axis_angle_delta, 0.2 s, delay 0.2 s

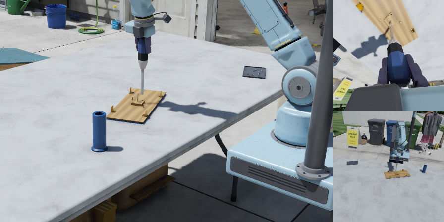R 619 38 209, -1 -17 -98, 100 -7 0, 33. Base. Camera -467 1405 680, 55 -75 -37, -80 -60 4

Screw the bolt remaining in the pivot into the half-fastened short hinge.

position: 0.0 -0.1 -1.2; rotation: 0.03 -0.99 -0.11 0.1; gripper: 0.0
base: 0.0 0.0 0.0
